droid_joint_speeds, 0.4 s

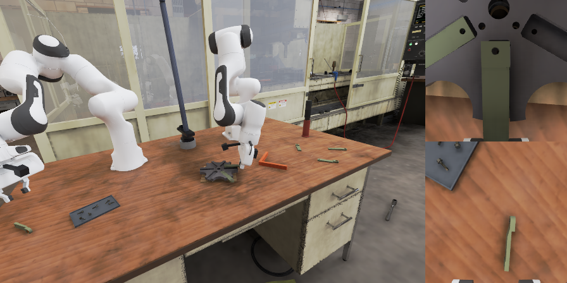R joints 43 -45 -103 141 -47 42 -70, 356 -713 129, 20 19 -96, 72 -69 1, 34. L joints 54 25 -18 135 59 25 44, 466 83 46, -6 -26 -96, -87 48 -7, 18. Camera 1143 -393 473, -84 42 -35, 47 88 -6

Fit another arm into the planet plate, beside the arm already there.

[0.44, -0.17, -0.56, -0.27, -0.19, -0.17, 0.15, 0.58, 0.00, 0.00, 0.00, 0.00, 0.00, 0.00, 0.00, 1.00]
